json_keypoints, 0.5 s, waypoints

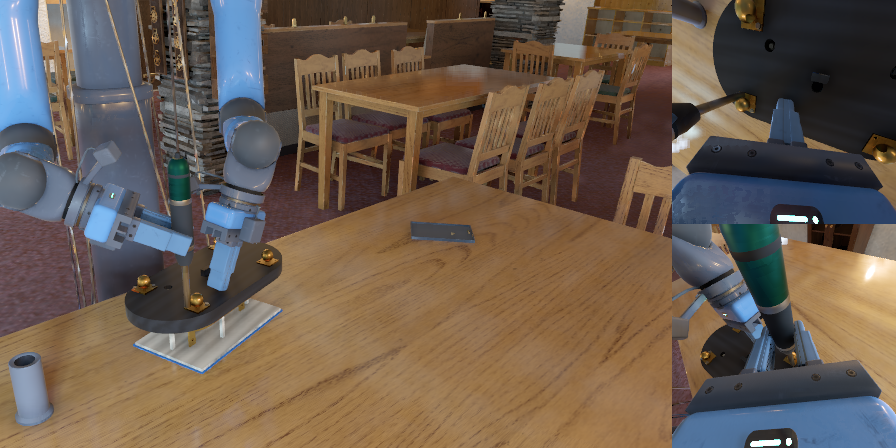R 526 -108 216, 39 82 -41, 90 -43 -1, 30. L 497 -41 116, 6 -35 -94, -41 85 -34, 0. Base. Camera 1291 -403 573, -74 55 -38, 58 81 3
{"right": {"points": [478.7, -206.3, 265.1, 503.6, -96.9, 215.9, 548.2, -118.4, 215.6]}, "left": {"points": [489.9, 1.2, 228.1, 492.5, -32.4, 112.4, 500.7, -49.3, 119.2]}, "base": [0.0, 0.0, 0.000]}

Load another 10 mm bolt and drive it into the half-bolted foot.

{"right": {"points": [478.6, -204.1, 267.8, 516.0, -101.3, 217.6, 534.1, -109.8, 217.6]}, "left": {"points": [489.9, 1.6, 214.0, 490.7, -31.7, 98.3, 499.0, -48.7, 105.0]}, "base": [0.1, -0.2, -0.001]}
